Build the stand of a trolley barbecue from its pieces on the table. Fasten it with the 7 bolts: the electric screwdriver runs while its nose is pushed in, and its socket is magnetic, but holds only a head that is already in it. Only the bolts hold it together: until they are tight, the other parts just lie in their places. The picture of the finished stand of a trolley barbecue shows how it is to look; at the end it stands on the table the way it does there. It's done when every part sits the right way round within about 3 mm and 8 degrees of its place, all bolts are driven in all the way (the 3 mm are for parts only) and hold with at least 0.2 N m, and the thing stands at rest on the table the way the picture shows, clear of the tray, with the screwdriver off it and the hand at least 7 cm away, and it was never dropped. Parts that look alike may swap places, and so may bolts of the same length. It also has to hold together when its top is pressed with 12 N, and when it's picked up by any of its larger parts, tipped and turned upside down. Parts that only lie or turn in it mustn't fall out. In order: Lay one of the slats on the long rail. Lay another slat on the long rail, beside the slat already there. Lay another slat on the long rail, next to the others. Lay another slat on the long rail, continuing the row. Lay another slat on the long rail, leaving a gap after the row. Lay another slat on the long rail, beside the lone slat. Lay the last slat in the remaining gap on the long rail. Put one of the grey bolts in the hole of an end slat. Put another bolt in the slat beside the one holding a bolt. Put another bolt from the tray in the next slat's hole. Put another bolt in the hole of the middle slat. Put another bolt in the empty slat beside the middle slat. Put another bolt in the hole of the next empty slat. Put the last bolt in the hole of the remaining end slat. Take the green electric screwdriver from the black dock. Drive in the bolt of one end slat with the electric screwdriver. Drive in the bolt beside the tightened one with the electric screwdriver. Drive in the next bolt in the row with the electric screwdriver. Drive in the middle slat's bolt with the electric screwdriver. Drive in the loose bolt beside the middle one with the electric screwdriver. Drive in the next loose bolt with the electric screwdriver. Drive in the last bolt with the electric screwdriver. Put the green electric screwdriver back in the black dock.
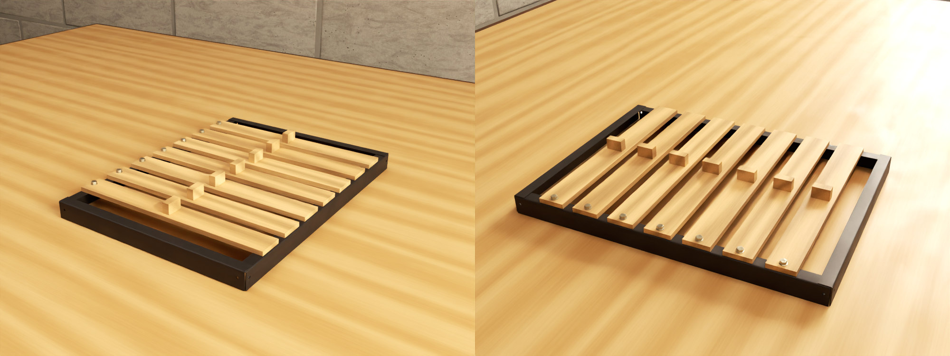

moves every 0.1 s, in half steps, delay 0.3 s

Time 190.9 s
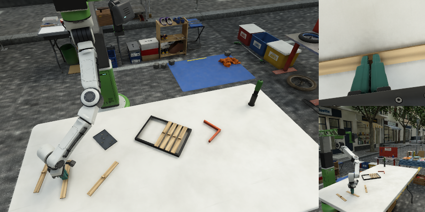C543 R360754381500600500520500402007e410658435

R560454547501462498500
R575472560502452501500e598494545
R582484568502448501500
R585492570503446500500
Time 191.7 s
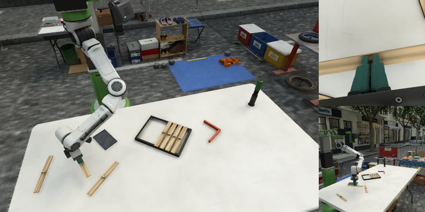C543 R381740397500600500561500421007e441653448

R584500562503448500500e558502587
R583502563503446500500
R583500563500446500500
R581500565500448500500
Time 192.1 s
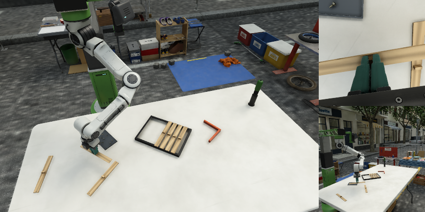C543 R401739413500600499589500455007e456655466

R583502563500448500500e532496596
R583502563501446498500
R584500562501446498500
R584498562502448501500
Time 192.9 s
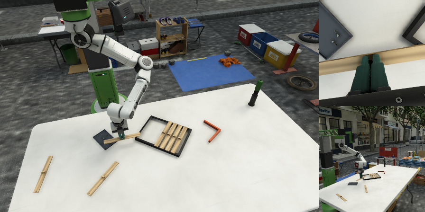C543 R437739439499600500595501532007e470655508

R582500568500446500500
R583504566501448498500
R584508565501450498500
R570518553500456500500
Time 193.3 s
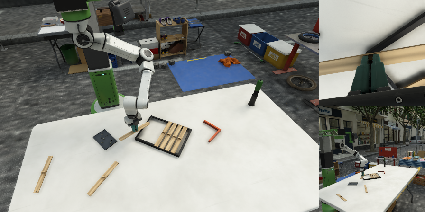C543 R455739453500600500575501566007e470652528

R550530539500468500500
R526534522500482500500e491510508
R509530510
R500522503
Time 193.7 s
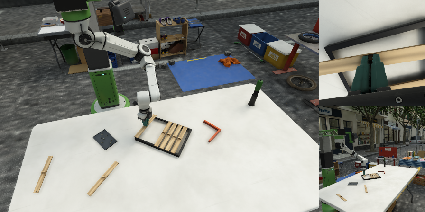C543 R470741465500600500551500586007e466653542

R499518502500500500500
R500512500
hold
R498500499
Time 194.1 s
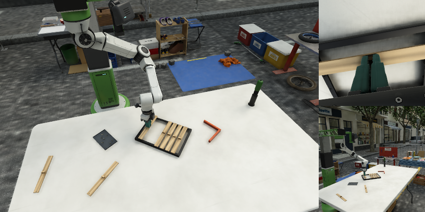C543 R473748468500600500544500590007e464655543

hold
hold
hold
hold
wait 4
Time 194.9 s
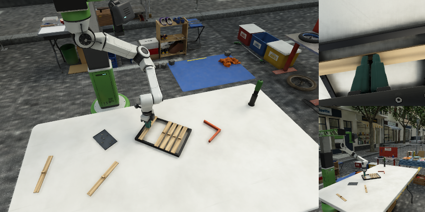C543 R473749468500600500544500590007e464656542

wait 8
R503502500
hold
R500504500
R498504499
R500504500
R500504500
hold
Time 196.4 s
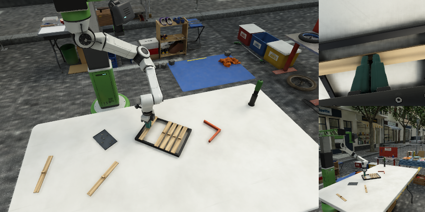C543 R474750468500600500544500590007e463656542

R500502500
R500502500
R500504500
R500500500
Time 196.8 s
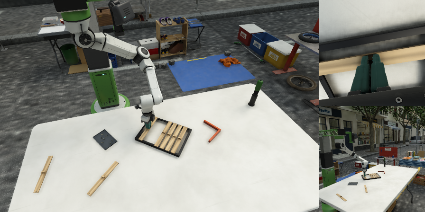C543 R473751468500600500544500590007e463657542

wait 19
R500500500500500500517
hold
hold
hold
hold
hold
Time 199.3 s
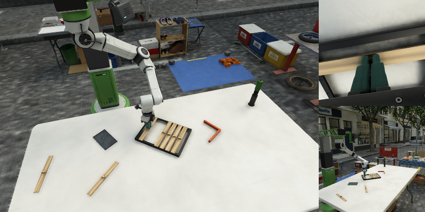C543 R474751468500600500544500590011e463657542

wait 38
R500498500
R497490500
R494478498500502500500
R479466491500510500500
R458458478500522500500
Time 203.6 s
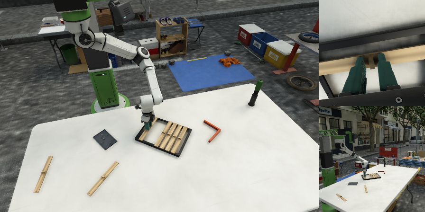C543 R474751468500600500544500590024e463657542

R436464465500534500500
R418478458500542500500
R406492453500546500500
R403496451500546500500e517506433
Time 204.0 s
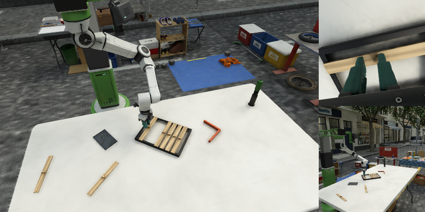C543 R469744465500600500551500586024e465654542

R404498449502546501500
R406500450500548500500
R407500452500548500500
R409500453500546500500
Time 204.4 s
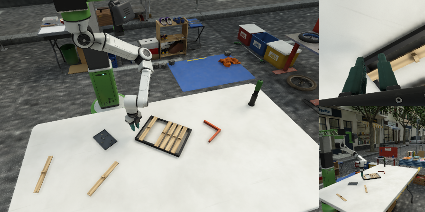C543 R450741456500600500575500566024e468654532

R409500450500546500500
R407500449500548500500
R407500449500548500500e482510399
R409502450499546502500
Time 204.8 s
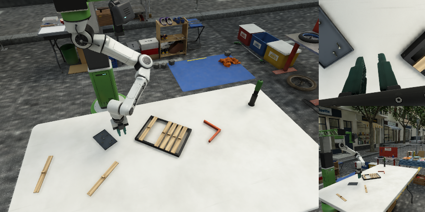C543 R430741445500600500593500536024e469657514

R410500449499546502500
R409498450500546500500
R406496450500548500500
R407498452500546500500e451502402
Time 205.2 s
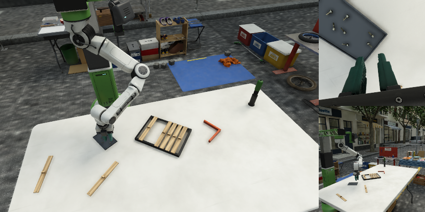C543 R411742435500600500600500501024e465660493

R408500455500546500500
R408500455499548502500
R408498455499548502500
R409498453499546502500
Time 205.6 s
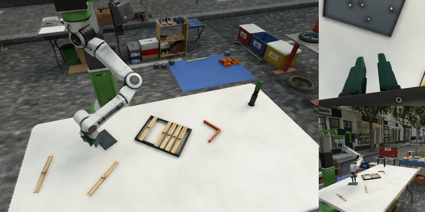C543 R391742424500600501594500467024e455662472

R409500453500546500500e423488423
R409500450500546500500
R409500450499546502500
R407502452499546502500
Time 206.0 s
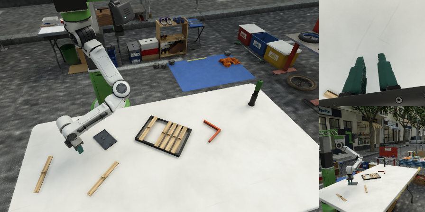C543 R374741416500600501580500440024e441662454

R407500452497548500500e405482445
R406498453497548500500
R407498452499546502500
R413500451500544500500
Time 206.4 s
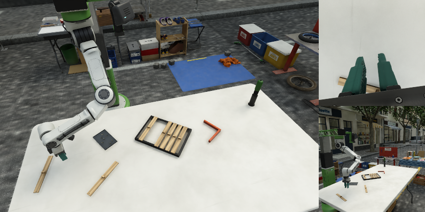C543 R352742404500600501551501414024e422659440

R428504458499536502500
R450508469499526502500
R474514484499514502500
R491516492
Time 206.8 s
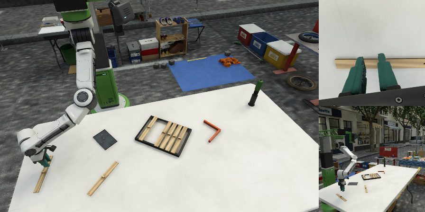C543 R332742394500600501519501402024e400656432

R498512499
R501504498498500499500
hold
hold
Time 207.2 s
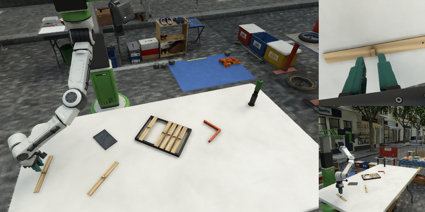C543 R325745390500600500506500400024e390656431

hold
hold
hold
hold
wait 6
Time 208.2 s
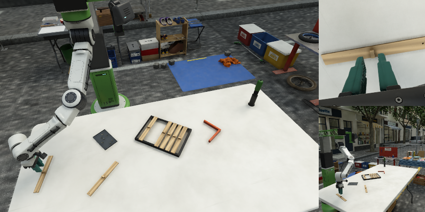C543 R325745389500600500506500400024e389656431

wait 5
R500502500
R500512500
R497524500e486504504
R497532500
R498532499
R500526500
R500520500
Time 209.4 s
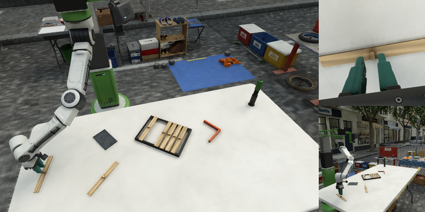C543 R325749389500600500506500400024e388656432

R501514498
R500510500
hold
R499502502
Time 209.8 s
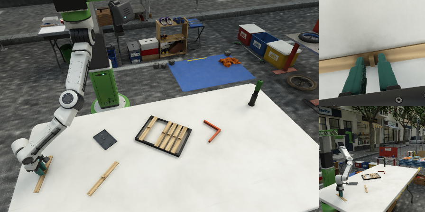C543 R325754389500600500506500400024e384659433

R500500500500500500476
hold
hold
hold
hold
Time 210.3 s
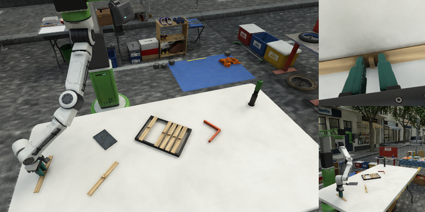C543 R325755389500600500506500400024e383659434

hold
hold
hold
hold
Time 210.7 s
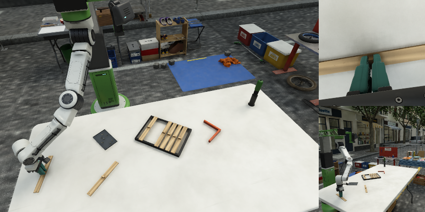C543 R325755389500600500506500400007e383659434

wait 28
R500496500
R500484500
R503470503
R511452506500496500500
R528442513500486500500e563478487
R555446525502474501500
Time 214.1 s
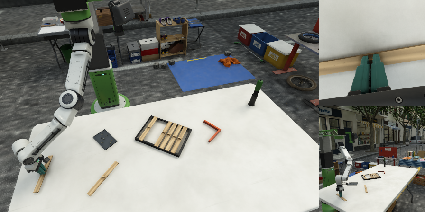C543 R325754389500600500506500400007e384659434

R579458537502464501500
R589476546503458500500
R591488547501456498500e604508532
R595494545501454498500
